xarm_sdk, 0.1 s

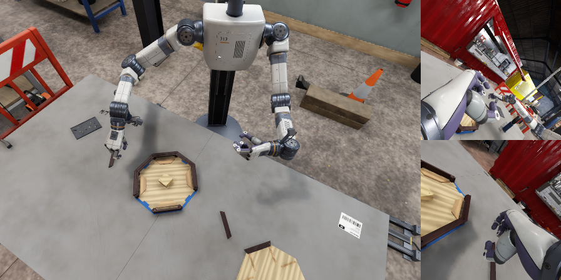R 560 -539 107, 8 -2 -100, 96 -26 9, 18, tips 17 24 106, 17 70 108, 6 44 74, -10 40 66, -22 39 60. L 624 -16 347, -57 -82 0, -81 57 -17, 20, tips 16 -23 106, 17 -72 107, 6 -44 74, -10 -40 66, -21 -39 60. Base. Camera 1082 -164 1048, -54 6 -84, 3 100 5
right.set_servo_cartesian([559.8, -538.9, 107.3, 175.1, -0.4, 74.7])
right.set_gripper_position(158)
right.move_thumb(17.1, 24.0, 106.2)
right.move_index(17.3, 70.0, 108.1)
right.move_middle(6.4, 43.6, 73.9)
right.move_ring(-10.0, 40.3, 66.1)
right.move_little(-21.6, 39.3, 59.8)
left.set_servo_cartesian([624.3, -15.9, 347.0, -91.2, -80.0, 146.1])
left.set_gripper_position(178)
left.move_thumb(16.3, -22.6, 106.1)
left.move_index(16.9, -71.9, 107.3)
left.move_middle(6.4, -43.6, 73.9)
left.move_ring(-9.9, -40.2, 65.8)
left.move_little(-20.9, -38.7, 60.0)
base.move(0.0, 0.0, 0.0)

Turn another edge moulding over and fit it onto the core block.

right.set_servo_cartesian([556.0, -552.0, 97.0, 175.4, -0.6, 64.9])
right.set_gripper_position(154)
right.move_thumb(17.1, 24.1, 107.0)
right.move_index(16.9, 69.4, 107.3)
right.move_ring(-10.0, 40.3, 66.2)
right.move_little(-21.4, 39.1, 59.3)
left.set_gripper_position(182)
left.move_thumb(16.2, -22.5, 106.1)
left.move_index(16.6, -71.5, 107.0)
left.move_middle(6.5, -43.7, 73.7)
left.move_ring(-9.9, -40.1, 65.6)
left.move_little(-20.8, -38.6, 60.0)
base.move(0.1, 0.0, 0.0)
